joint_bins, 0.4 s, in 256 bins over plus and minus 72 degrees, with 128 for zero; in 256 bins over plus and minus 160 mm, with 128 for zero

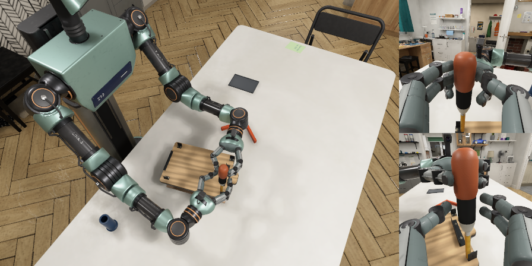R joints 45 9 44 94 -88 -3, 662 -92 209, 13 99 -4, 99 -13 3, 43, tips 0 -30 145, 12 30 147, -12 29 146. L joints 39 -10 58 82 -73 7, 661 -78 253, 21 -98 3, -98 -21 -1, 27, tips 0 21 144, 12 -23 146, -12 -23 146. Torso joints 671. Base. Camera 831 -444 1088, -32 46 -83, 86 51 -5

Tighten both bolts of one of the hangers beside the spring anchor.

126 128 133 128 130 131 89 128 128 128 128 128 128 128 128 128 130 128 126 129 126 127 25 128 128 128 128 128 128 128 128 128 128 128 128 128
